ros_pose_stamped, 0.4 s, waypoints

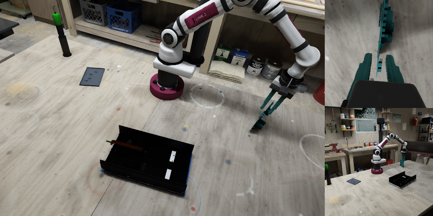R 69 445 885, -2 -6 -100, 37 93 -6, 23. Camera 760 214 1432, -67 -20 -72, -36 93 8
pose: {position: {x: 0.0688, y: 0.4453, z: 0.8851}, orientation: {x: -0.189, y: -0.981, z: 0.032, w: 0.006}}
gripper: {position: 0.0229}

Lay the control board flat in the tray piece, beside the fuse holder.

pose: {position: {x: 0.0672, y: 0.4448, z: 0.8587}, orientation: {x: -0.188, y: -0.982, z: 0.032, w: 0.005}}
